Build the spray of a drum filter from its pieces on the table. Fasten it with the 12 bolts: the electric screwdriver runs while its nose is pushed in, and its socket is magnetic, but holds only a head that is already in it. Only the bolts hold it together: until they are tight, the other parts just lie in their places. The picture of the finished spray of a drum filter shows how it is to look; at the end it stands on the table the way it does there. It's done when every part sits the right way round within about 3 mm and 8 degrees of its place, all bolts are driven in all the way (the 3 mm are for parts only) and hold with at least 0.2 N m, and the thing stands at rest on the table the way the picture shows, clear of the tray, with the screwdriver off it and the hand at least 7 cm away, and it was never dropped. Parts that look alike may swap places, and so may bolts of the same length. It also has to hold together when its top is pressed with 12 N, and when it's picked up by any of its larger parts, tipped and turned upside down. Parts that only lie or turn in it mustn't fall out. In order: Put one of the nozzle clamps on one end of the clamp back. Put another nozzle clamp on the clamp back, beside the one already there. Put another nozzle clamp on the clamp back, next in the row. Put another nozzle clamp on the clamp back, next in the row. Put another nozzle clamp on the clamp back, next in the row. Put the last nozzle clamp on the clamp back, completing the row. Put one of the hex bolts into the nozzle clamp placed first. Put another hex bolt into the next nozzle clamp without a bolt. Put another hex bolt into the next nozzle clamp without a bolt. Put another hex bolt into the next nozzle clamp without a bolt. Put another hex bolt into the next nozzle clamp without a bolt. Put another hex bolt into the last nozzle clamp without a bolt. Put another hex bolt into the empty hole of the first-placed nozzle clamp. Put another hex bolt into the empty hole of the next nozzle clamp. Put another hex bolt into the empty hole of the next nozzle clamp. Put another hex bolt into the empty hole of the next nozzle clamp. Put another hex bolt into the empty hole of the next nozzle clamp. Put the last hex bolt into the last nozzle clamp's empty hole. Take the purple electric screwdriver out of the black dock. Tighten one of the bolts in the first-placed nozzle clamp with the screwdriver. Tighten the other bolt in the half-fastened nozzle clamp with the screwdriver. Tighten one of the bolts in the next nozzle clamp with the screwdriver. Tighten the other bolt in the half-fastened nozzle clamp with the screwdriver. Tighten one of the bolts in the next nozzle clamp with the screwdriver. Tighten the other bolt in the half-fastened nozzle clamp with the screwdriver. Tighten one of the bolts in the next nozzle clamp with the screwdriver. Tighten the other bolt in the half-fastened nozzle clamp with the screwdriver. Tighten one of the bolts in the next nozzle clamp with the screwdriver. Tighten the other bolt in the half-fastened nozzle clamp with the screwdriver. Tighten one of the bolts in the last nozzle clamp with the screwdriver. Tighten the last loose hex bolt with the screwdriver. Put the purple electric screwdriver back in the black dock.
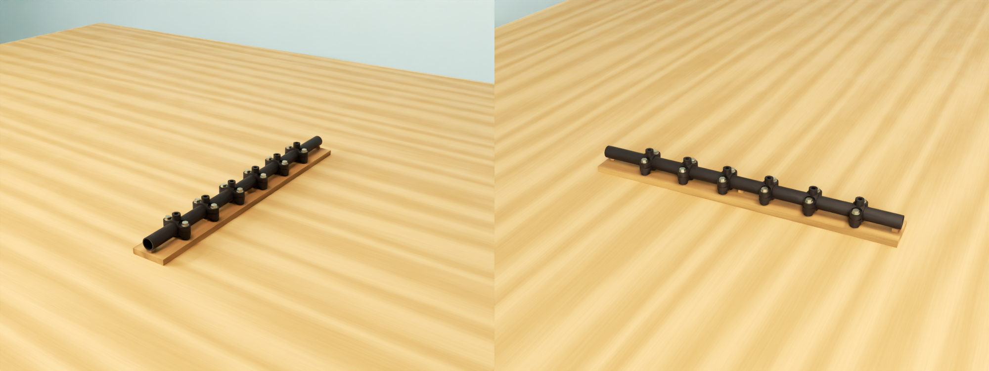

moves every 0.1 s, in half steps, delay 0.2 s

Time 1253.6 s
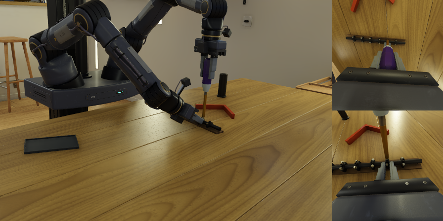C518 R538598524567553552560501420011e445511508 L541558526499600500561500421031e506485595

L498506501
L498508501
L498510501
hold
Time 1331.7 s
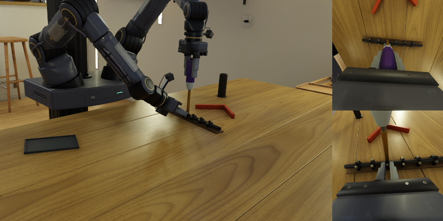C518 R525598542568553552560501420011e437505504 L528561543499600500561501421031e505474613

Le510506503
hold
hold
hold
hold
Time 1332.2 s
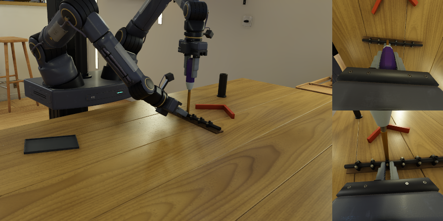C518 R525598542568553551560501420011e437505504 L528561543499600500561501421031e506475613

hold
hold
hold
hold
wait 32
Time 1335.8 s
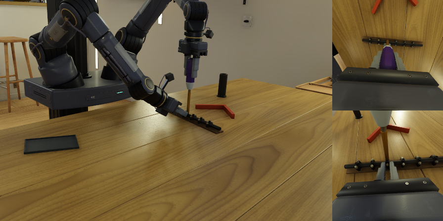C518 R525598542568553551560501420011e437505504 L528561543499600500561501421031e506475613

hold
L500502503
L500496503
R498504501 L500486503
L500478503
R498502501 L498472501
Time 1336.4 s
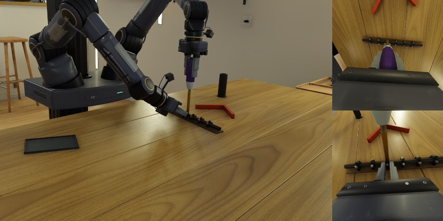C518 R525598542568553552560501420011e437505504 L528560544499600500561501421031e506474614

R498500501498500501509 L497478500
R498498501 L498488501
hold
L498496501
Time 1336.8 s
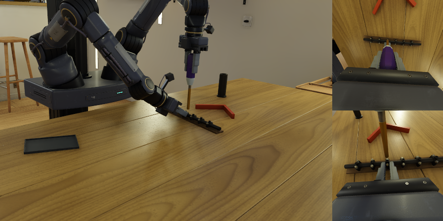C518 R525598542567553552560501420011e437505504 L528556544499600500561501421031e505473615

hold
hold
R497498500
R495496497
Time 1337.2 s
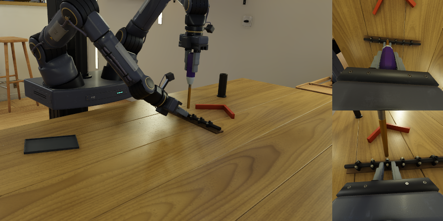C518 R525597542567553551560501420020e437505504 L528556544499600500561501421031e505473615

R489492493
R481488492
R473486495
R465488517e481486495
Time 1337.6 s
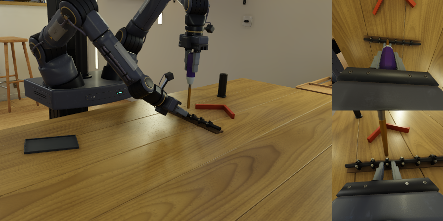C518 R524596540567553551560501420020e435503504 L528556544499600500561501421031e505473615

R462494540
R473502544
R489506534
R501510524 L496496498
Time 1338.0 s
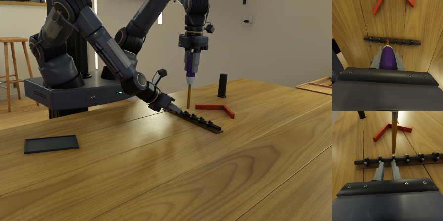C518 R517595545567553551560501420020e431502501 L528556544499600500561501421031e505473615

R509510518 L489496493
R511508511 L479496486
R507506509 L470498481
L474498483
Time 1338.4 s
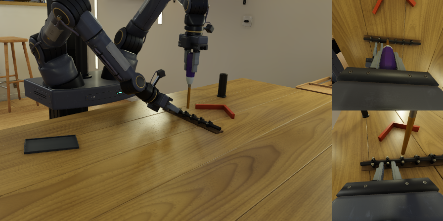C518 R518597550567553551560501420020e433505501 L527556542499600500561501421031e504473614

L484496490
hold
hold
R498500501500500500489 L498498501
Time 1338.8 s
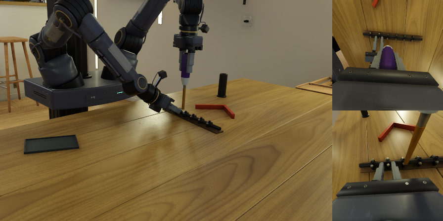C518 R519598550567553551560501420020e433506501 L522556539499600500561501421031e504474612

hold
hold
hold
hold
hold
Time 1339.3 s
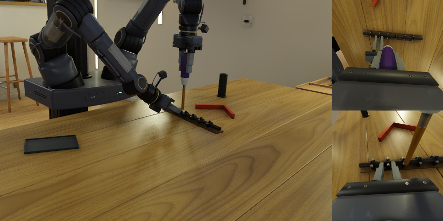C518 R519598550567553551560501420012e433506501 L522556539499600500561501421031e504474612

hold
R498500501500500500497
R498502501
hold
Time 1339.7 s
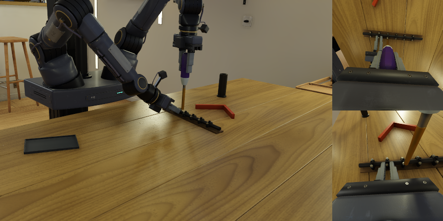C518 R519598550567553551560501420011e433506501 L522556539499600500561501421031e504474612

hold
hold
hold
hold
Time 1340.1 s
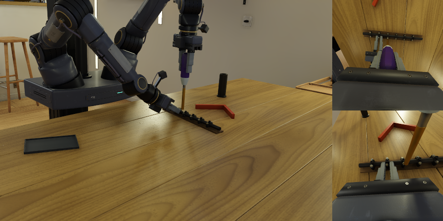C518 R519598550567553552560501420011e433506501 L522556539499600500561501421031e504474612

hold
hold
hold
hold
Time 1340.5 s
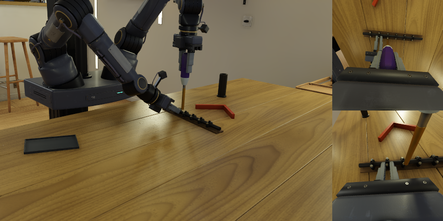C518 R519598550567553552560501420011e433506501 L522556539499600500561501421031e504474612

hold
hold
hold
hold
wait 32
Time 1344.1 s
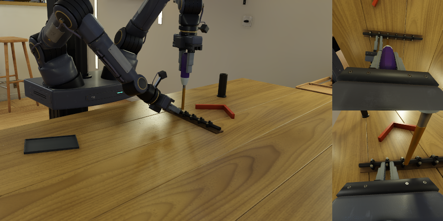C518 R519598550567553552560501420011e433506501 L522556539499600500561501421031e504474612

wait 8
L501498504
L505498509
L507502509
L505504506
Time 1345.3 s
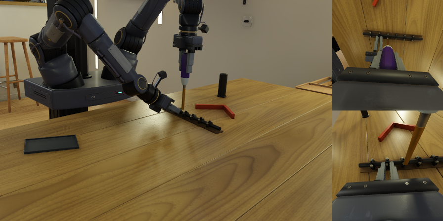C518 R519598550567553552560501420011e433506501 L523556540499600500561501421031e504474612

L501506504
L500504503
hold
hold
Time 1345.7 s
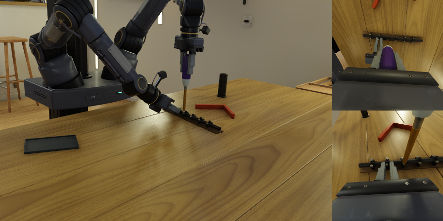C518 R519598550567553552560501420011e433506501 L524558541499600500561501421031e504474612

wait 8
L498498501
L498502501
L498506501
L498508501
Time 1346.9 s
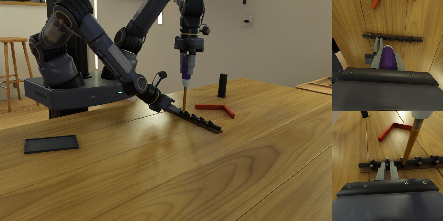C518 R519598550567553552560501420011e433506501 L524558541499600500561501421031e504474612

L498508501
L498508501
hold
hold
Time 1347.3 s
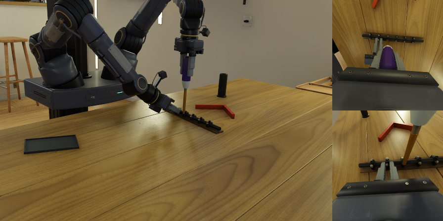C518 R519598550567553552560501420011e433506501 L524559540499600500561501421031e505474612

L498506501
hold
hold
hold
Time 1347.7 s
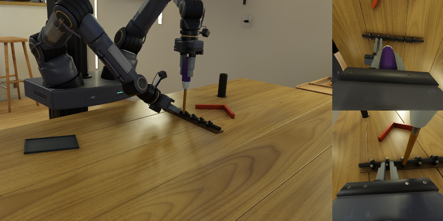C518 R519598550567553552560501420011e433506501 L524560540499600500561501421031e505475612

hold
L497506502
hold
hold
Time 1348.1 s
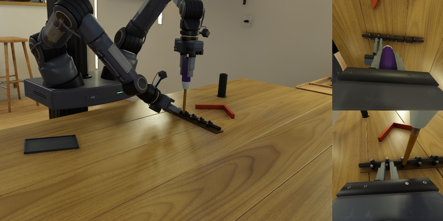C518 R519598550567553552560501420011e433506501 L524560540499600500561501421031e505474612

L500506503
hold
hold
L498504501
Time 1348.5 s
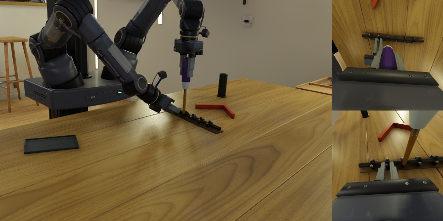C518 R519598550567553552560501420011e433506501 L524560540499600500561501421031e505474612

hold
hold
L498506501
hold
